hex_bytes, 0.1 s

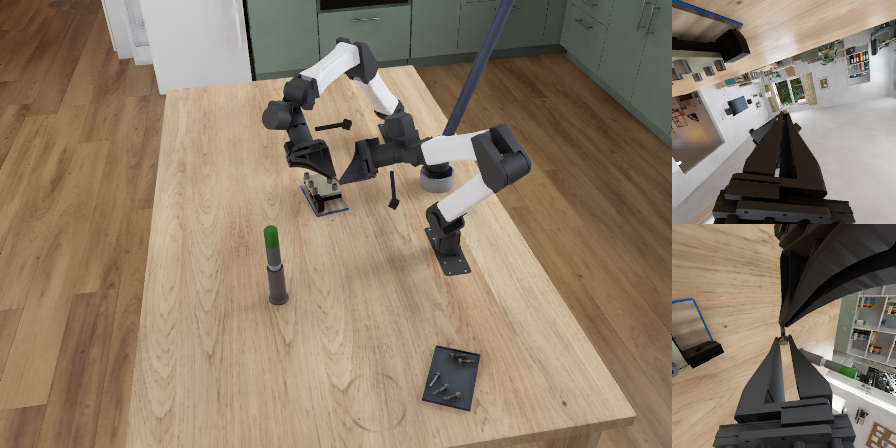R -44 909 1427, 34 65 -68, 29 -76 -58, 13. L -14 924 1412, -96 26 6, -18 -45 -87, 4. Camera 1064, -2 60 80, 100 4 0

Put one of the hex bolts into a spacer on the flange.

800800800800800800E05800800800800800800C56
